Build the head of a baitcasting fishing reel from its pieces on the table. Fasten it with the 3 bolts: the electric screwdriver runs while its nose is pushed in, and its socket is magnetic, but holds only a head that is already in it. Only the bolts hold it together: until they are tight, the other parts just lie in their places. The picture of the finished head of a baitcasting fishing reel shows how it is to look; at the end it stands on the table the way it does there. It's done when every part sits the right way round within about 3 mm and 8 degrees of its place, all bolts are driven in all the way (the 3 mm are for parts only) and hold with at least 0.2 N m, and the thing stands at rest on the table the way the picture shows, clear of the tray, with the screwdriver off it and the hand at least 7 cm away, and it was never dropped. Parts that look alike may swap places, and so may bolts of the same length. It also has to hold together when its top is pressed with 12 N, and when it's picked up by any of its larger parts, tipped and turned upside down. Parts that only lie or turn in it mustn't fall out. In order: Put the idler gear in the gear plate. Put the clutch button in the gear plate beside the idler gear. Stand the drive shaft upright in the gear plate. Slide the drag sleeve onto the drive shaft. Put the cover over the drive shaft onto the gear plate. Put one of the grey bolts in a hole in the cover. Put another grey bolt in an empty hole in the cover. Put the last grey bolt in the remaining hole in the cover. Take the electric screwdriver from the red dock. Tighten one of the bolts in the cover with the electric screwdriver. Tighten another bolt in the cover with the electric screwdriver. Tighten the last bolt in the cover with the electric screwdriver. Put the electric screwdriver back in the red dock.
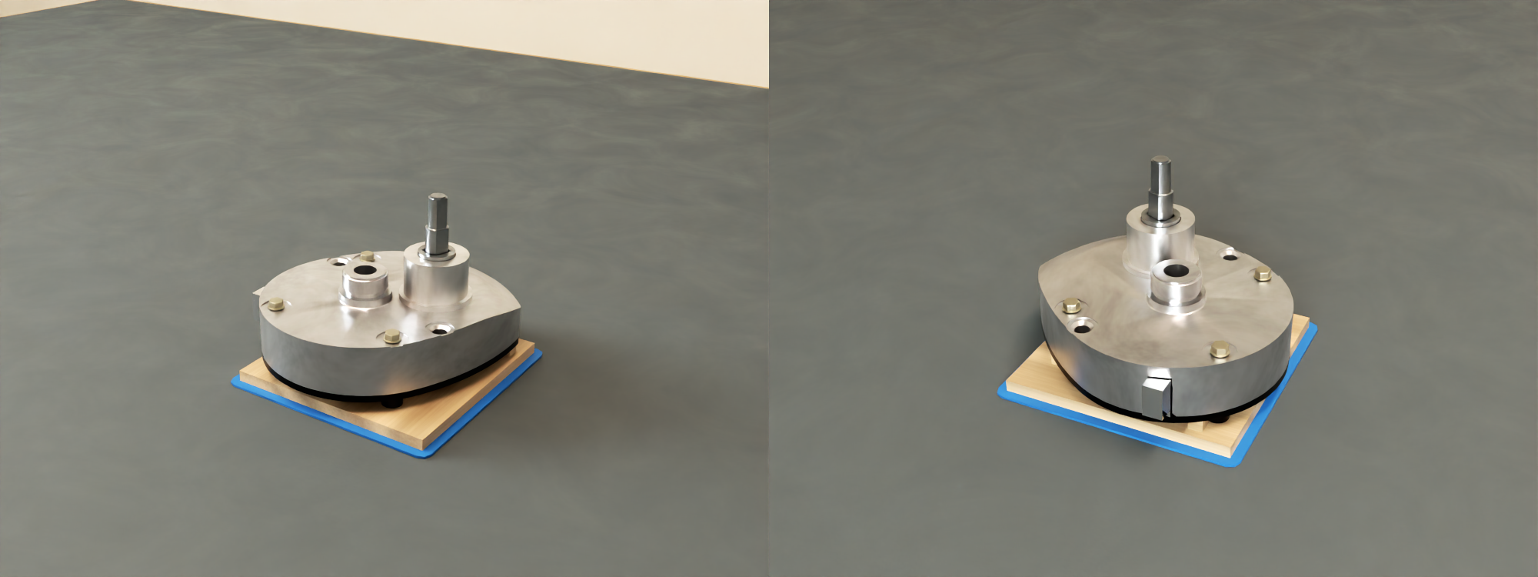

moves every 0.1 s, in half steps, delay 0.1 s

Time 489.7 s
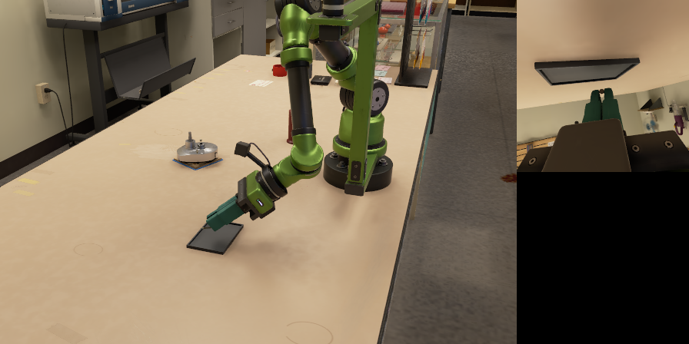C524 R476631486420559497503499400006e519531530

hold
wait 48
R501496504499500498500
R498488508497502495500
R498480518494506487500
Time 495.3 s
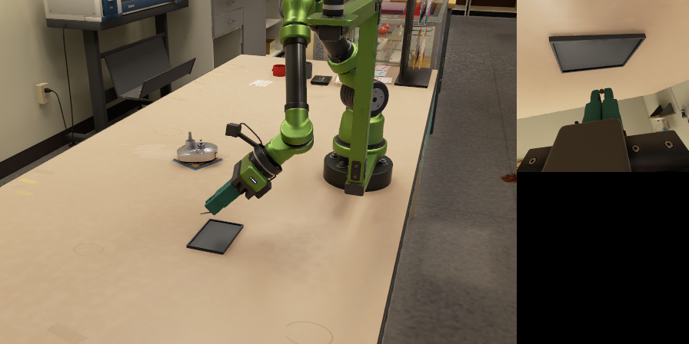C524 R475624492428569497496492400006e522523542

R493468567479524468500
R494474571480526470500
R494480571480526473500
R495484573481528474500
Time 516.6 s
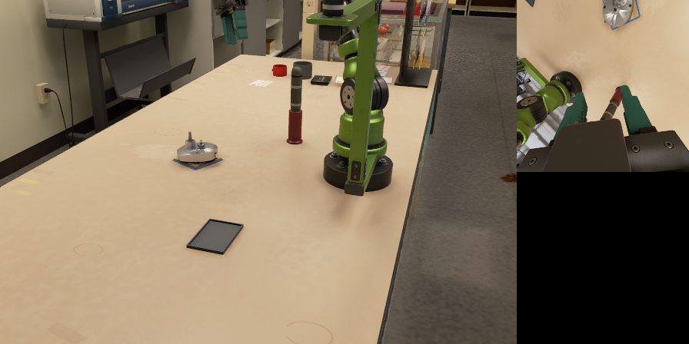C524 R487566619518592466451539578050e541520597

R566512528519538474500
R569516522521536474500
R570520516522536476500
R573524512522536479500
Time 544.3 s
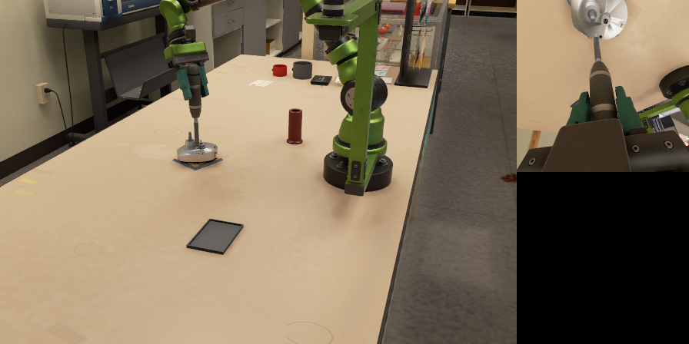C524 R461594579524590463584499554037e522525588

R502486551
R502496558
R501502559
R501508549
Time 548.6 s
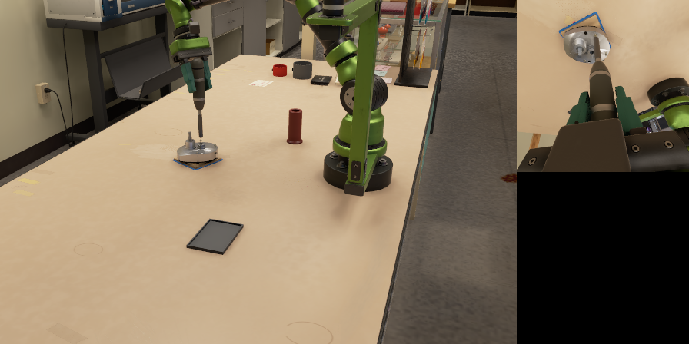C524 R462594597524590463584499554037e521529595

R500506500
R500506500
R498504501
R499504503
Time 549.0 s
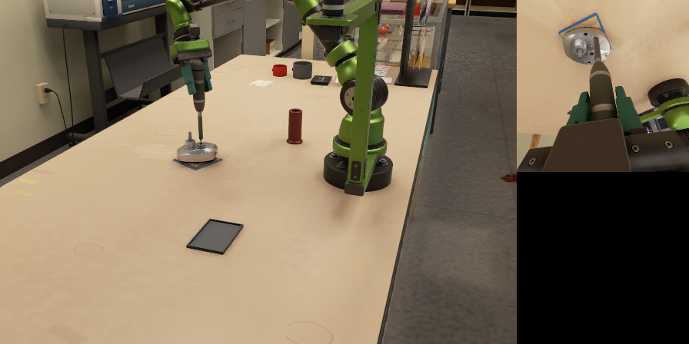C524 R462596597524590463584499554037e521529595

R500502500
R500502500
R502504499
R502506499
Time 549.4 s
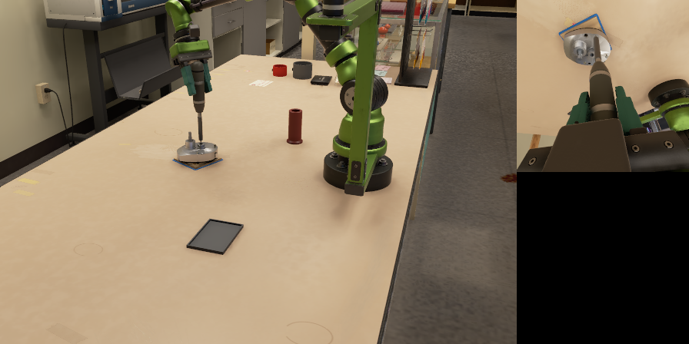C524 R462596597524590463584499554037e520529595

R501508502
R501508502
R501508502
R500510500500500500500
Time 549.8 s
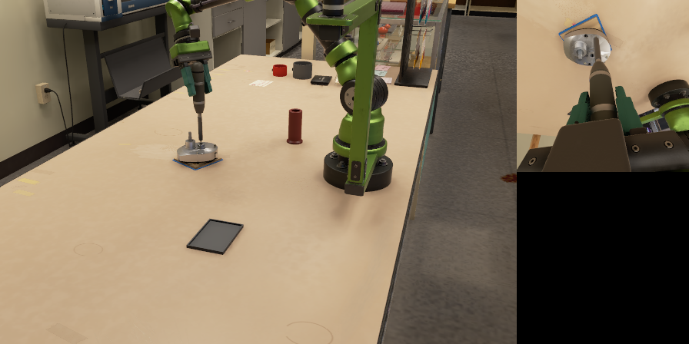C524 R462597597524590463584500554037e520529595

R500512500
hold
R503512501
hold
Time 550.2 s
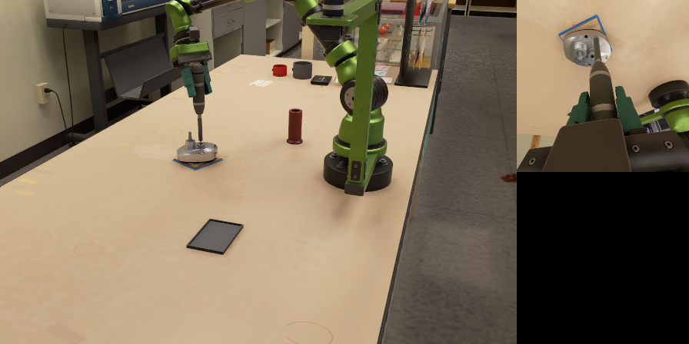C524 R462597597524590463584500554037e520530595

R502510499
hold
hold
hold
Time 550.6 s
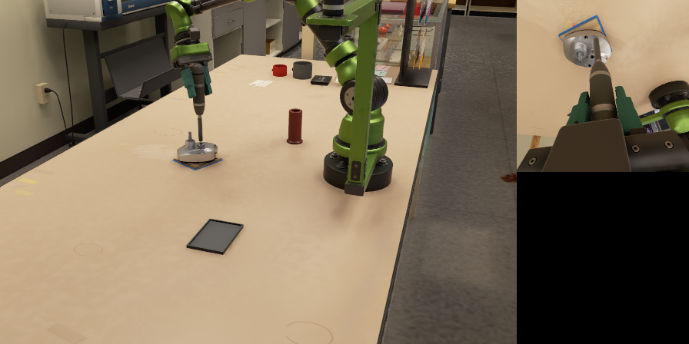C524 R462598597524590463584500554037e520530595

hold
hold
R500510500
hold
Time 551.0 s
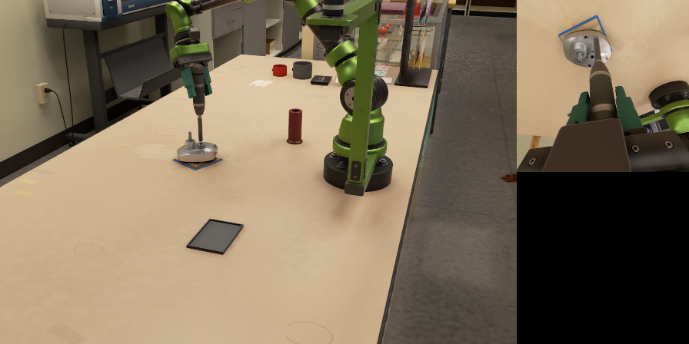C524 R462598597524590463584500554037e520530595

hold
hold
hold
hold
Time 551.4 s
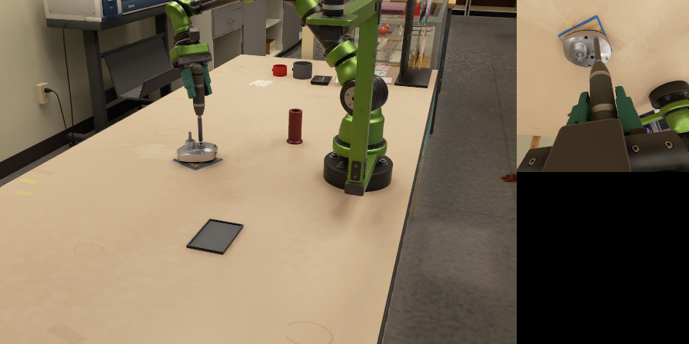C524 R462598597524590463584499554037e520530595

hold
R503510501
hold
hold
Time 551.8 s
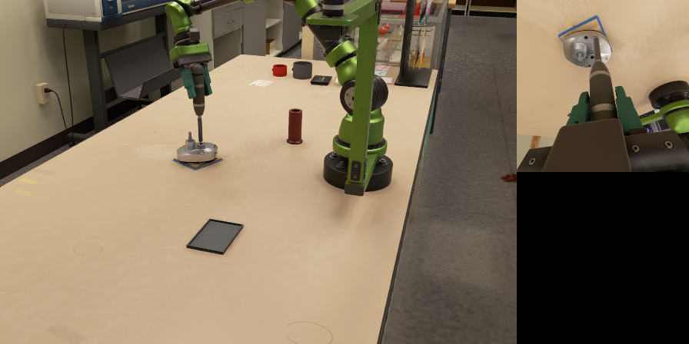C524 R462598597524590463584499554037e520530595

hold
hold
hold
hold
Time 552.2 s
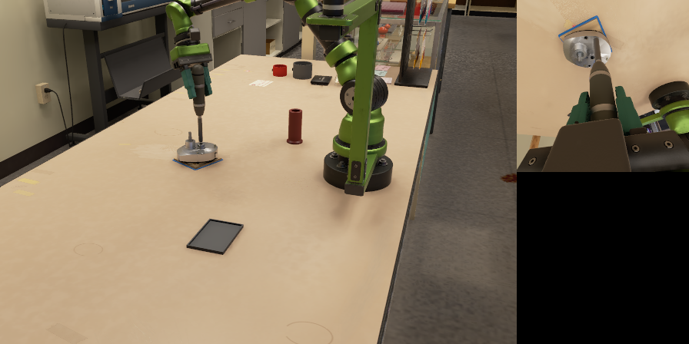C524 R462598597524590463584500554037e520530595

R500510500
hold
hold
hold
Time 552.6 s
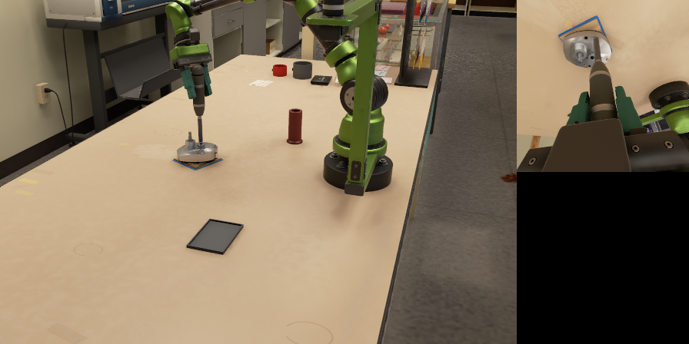C524 R462599597524590463584500554037e520530596

hold
hold
R502510499
hold
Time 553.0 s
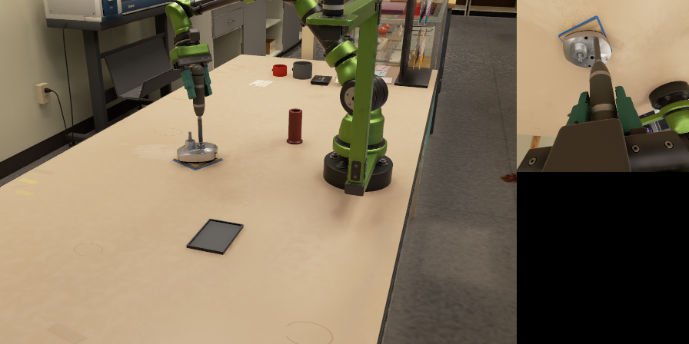C524 R462599597524590463584500554037e520530596

hold
hold
hold
hold
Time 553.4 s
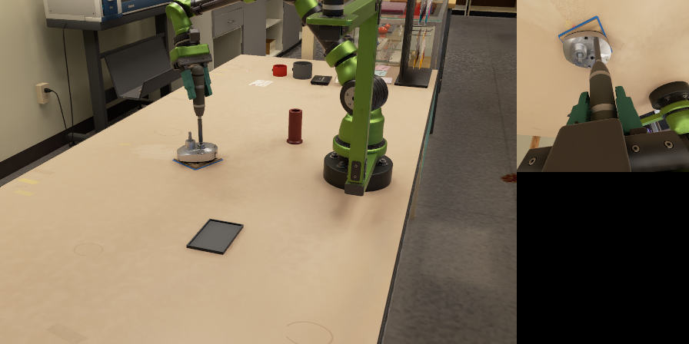C524 R462599597524590463584500554037e520530595

hold
hold
R503510501
hold
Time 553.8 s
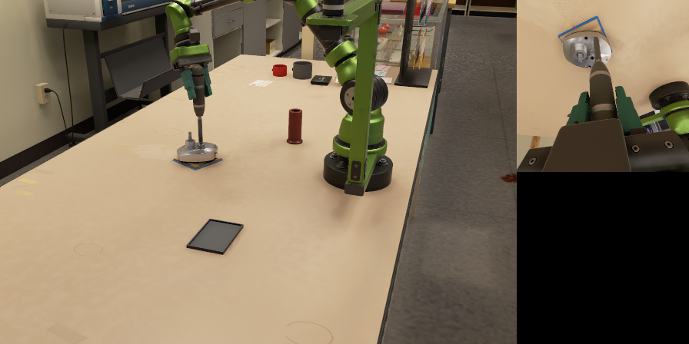C524 R462599597524590463584500554037e520530595

hold
R500510500
hold
hold
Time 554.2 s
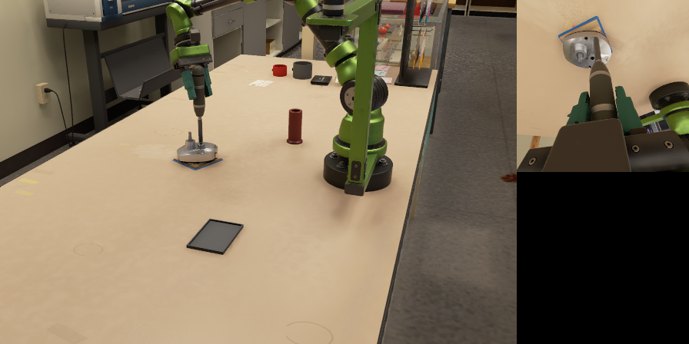C524 R462599597524590463584500554037e520530596

hold
hold
hold
hold
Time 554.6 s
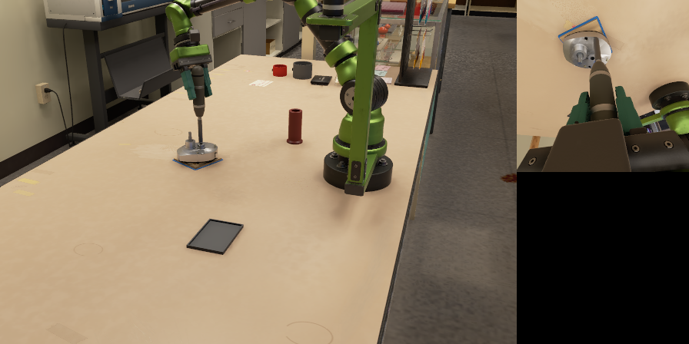C524 R462599597524590463584500554037e520530596

R502510499
hold
hold
hold
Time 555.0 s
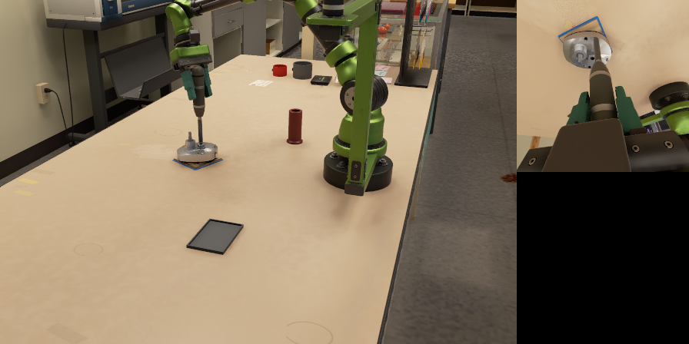C524 R462599597524590463584500554037e520530596

hold
hold
hold
hold
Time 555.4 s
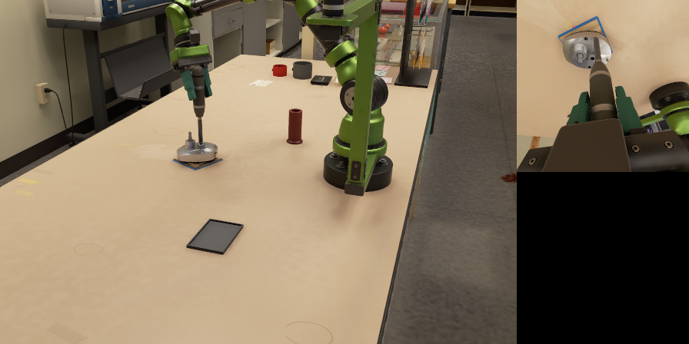C524 R462599597524590463584500554037e520530596

hold
hold
hold
hold
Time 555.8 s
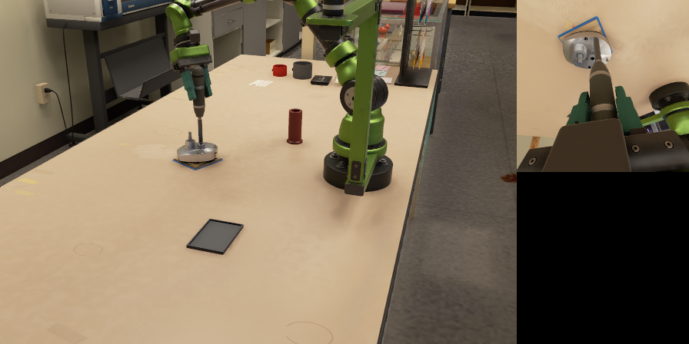C524 R462599597524590463584500554037e520530596

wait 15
R500504500
R500496500
R500490500
R503480498
R507468493
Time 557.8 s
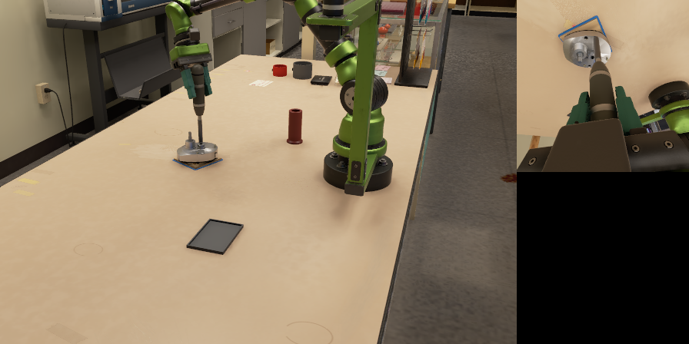C524 R462598597524590463584500554037e520530595

R520470482
R532478472
R539490468e540470484
R537500469
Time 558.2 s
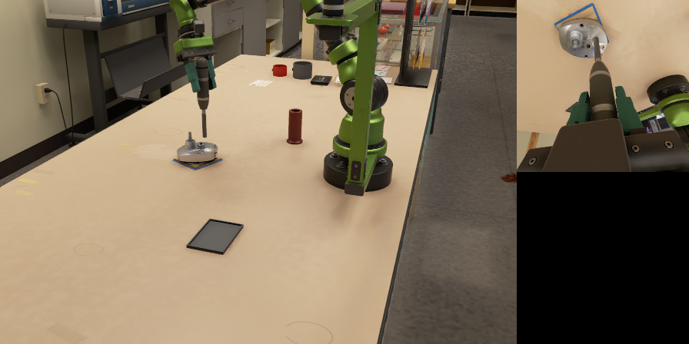C524 R466593593524590463584500554037e525525592

R528506477
R516508487
hold
hold
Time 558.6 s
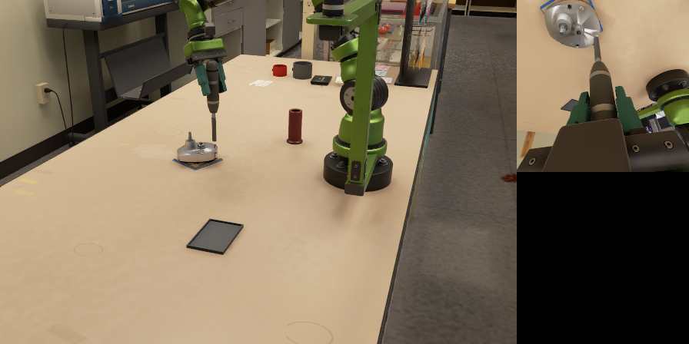C524 R472594588524590463584500554037e530521590

R500498500
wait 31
R500500500
R500504500
R501508502
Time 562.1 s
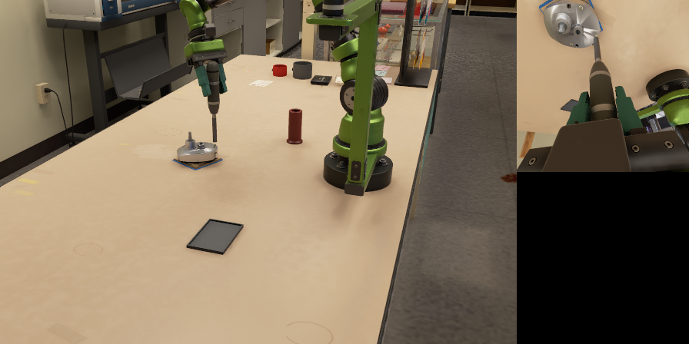C524 R472594588524590463584500554037e530521589

R501506502
R500504500
R498504501
R498504501
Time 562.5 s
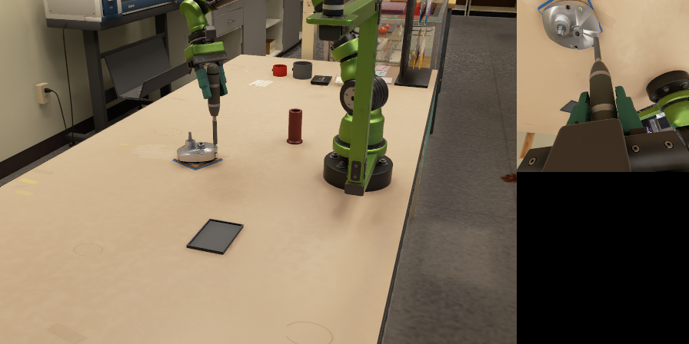C524 R472596588524590463584500554037e530521590

R500504500
hold
R503506501
R503508501
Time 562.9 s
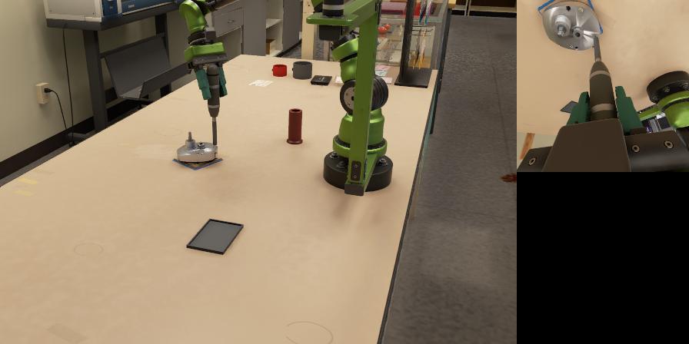C524 R472596588524590463584500554037e530521590

R501508502
R501508502
R500508500
R500508500
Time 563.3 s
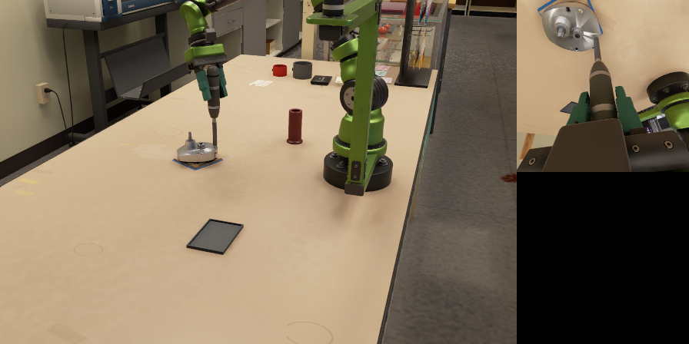C524 R472597589524590463584500554037e530521590

R500508500
R502510499
R502510499
R502510499
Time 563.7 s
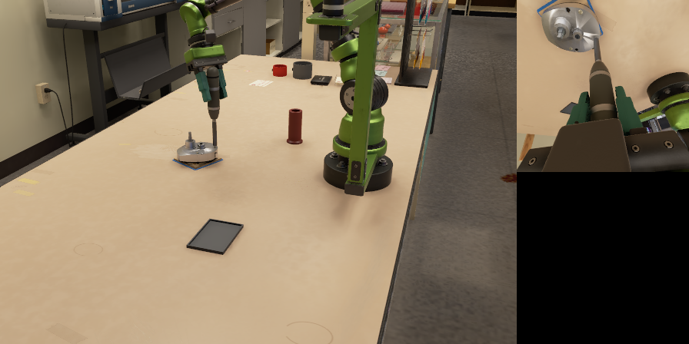C524 R472598588524590463584500554037e529522590

hold
hold
hold
hold
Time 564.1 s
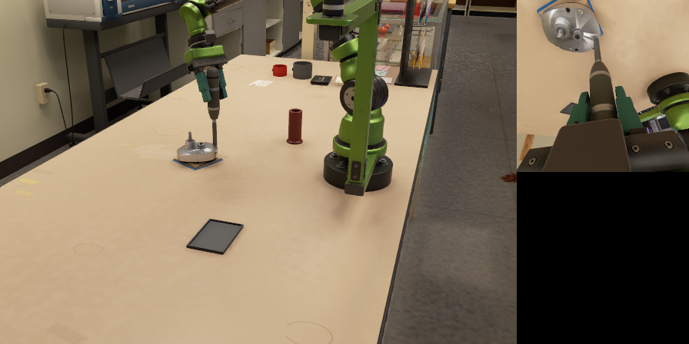C524 R472598588524590463584499554037e529522590

hold
R502510499
hold
hold
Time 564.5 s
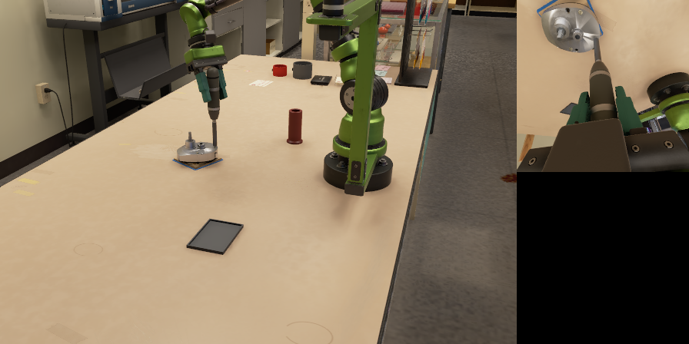C524 R472598588524590463584499554037e529522590

hold
hold
hold
R502510499
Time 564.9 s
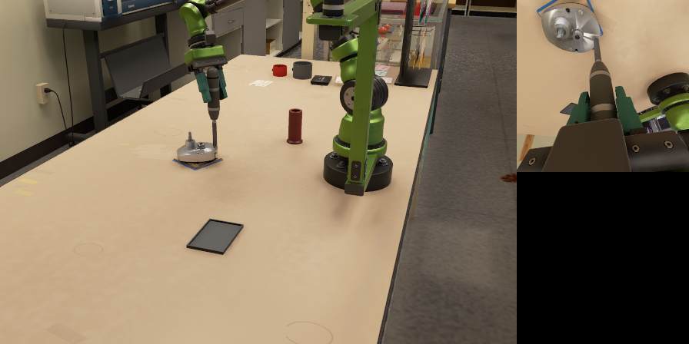C524 R472598588524590463584499554037e529522590

hold
hold
hold
R502510499
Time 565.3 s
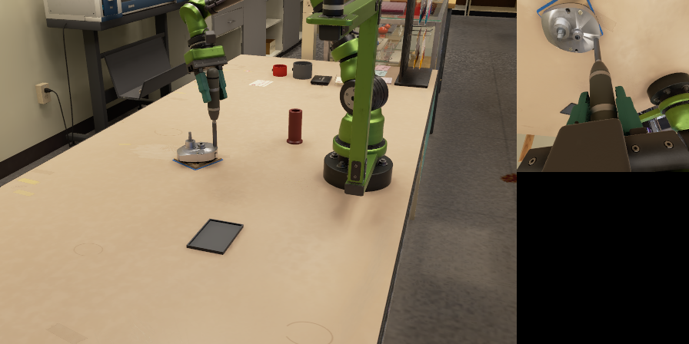C524 R472598588524590463584499554037e529522590

hold
hold
hold
R502510499
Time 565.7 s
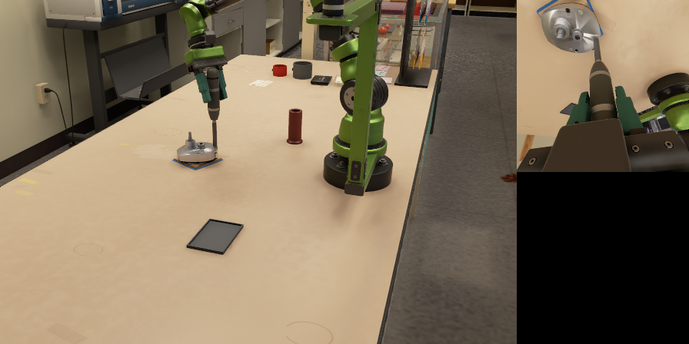C524 R472598588524590463584499554037e529522590

hold
hold
hold
hold
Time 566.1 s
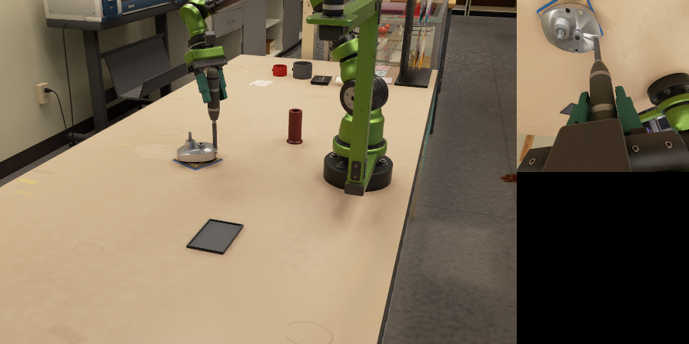C524 R472599588524590463584499554037e529522590

hold
hold
R502510499
hold
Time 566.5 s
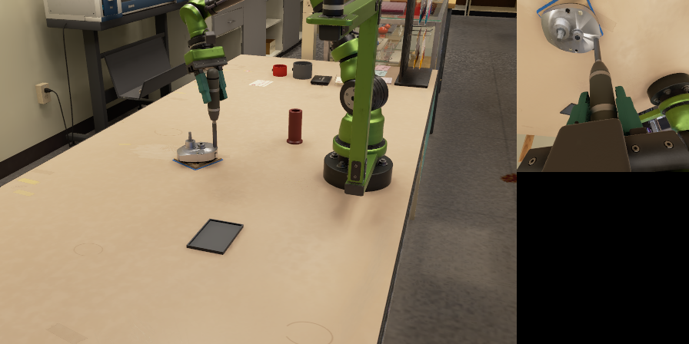C524 R472599588524590463584499554037e529522590

hold
hold
R502510499
hold
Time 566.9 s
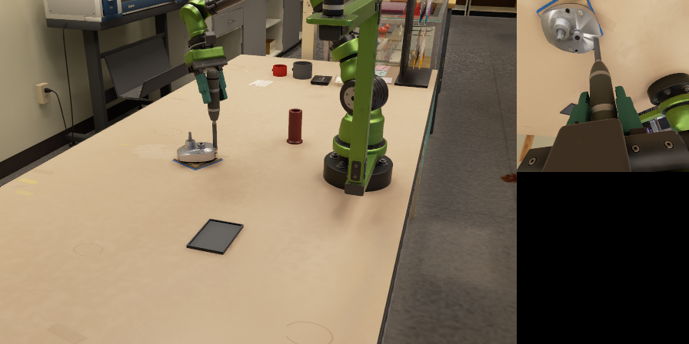C524 R472599588524590463584499554037e529522590

hold
hold
R502510499
hold
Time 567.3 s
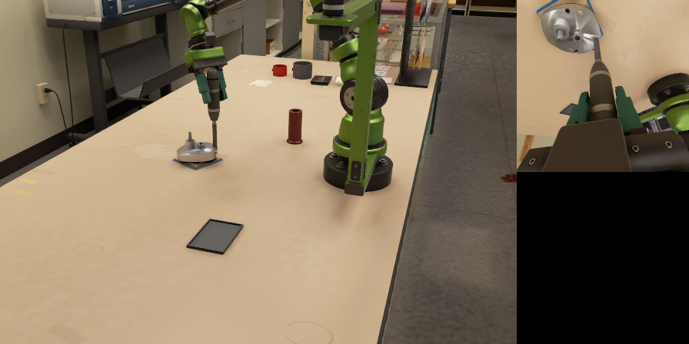C524 R472599588524590463584499554037e529522590

hold
R502510499
hold
hold
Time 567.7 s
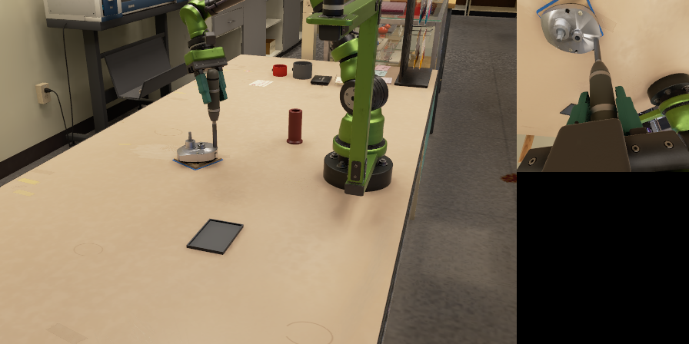C524 R472599588524590463584499554037e529522590

hold
hold
R502510499
hold
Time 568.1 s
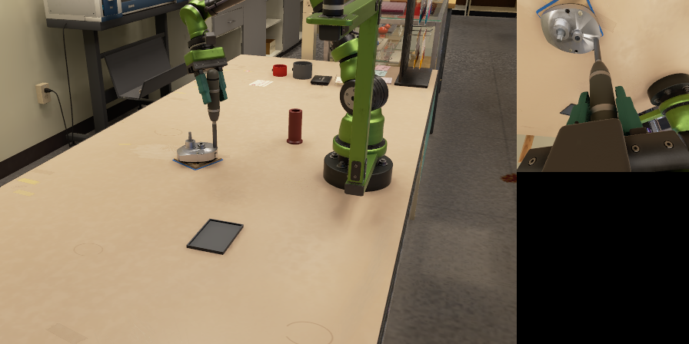C524 R472599588524590463584499554037e529522590

hold
R500510500
hold
R502510499
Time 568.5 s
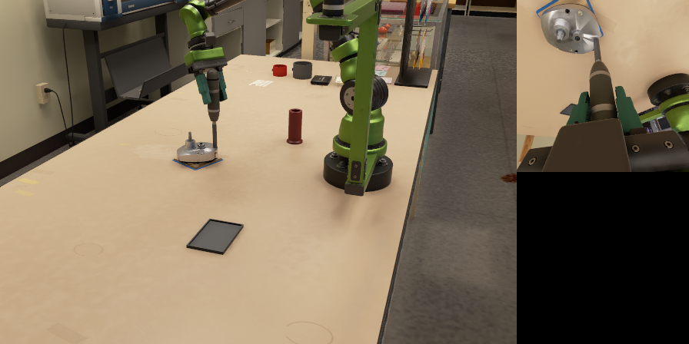C524 R472599588524590463584499554037e529522590

hold
hold
hold
hold
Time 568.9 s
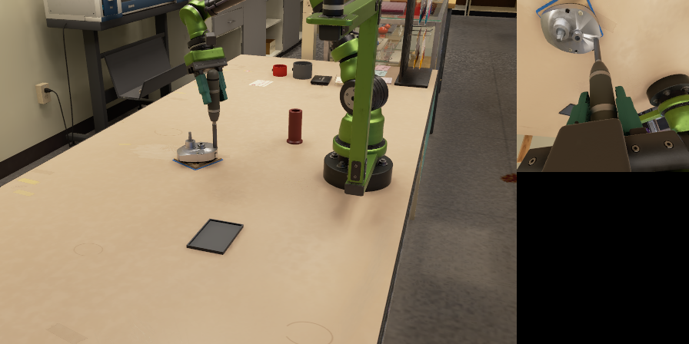C524 R472599588524590463584499554037e529522590

hold
hold
hold
hold
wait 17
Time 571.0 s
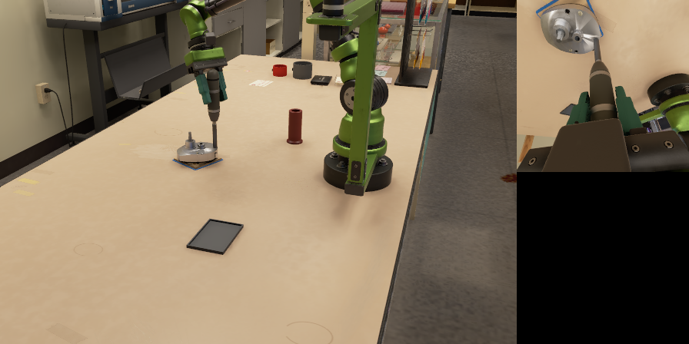C524 R472599588524590463584499554037e529522590

R502508499
R502504499
R502498499
R500490500
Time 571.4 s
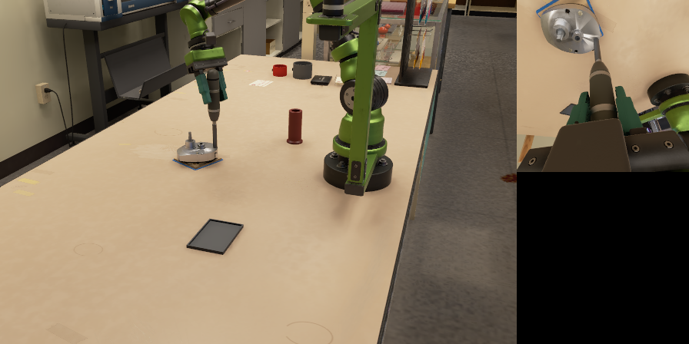C524 R472599588524590463584500554037e529522590

R500478500
R503464501
R508454505
R517452511
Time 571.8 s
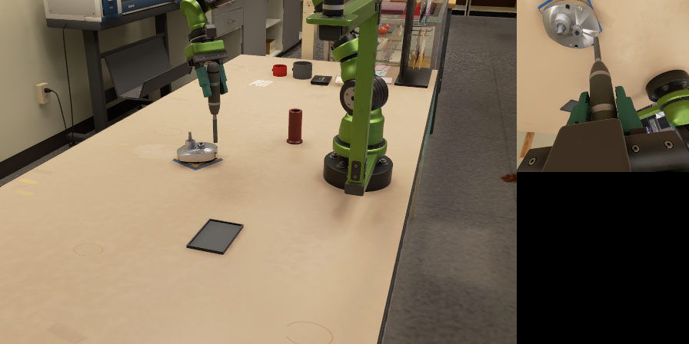C524 R473593589524590463584500554037e530521589

R533456521
R550462532
R566468543
R579474551
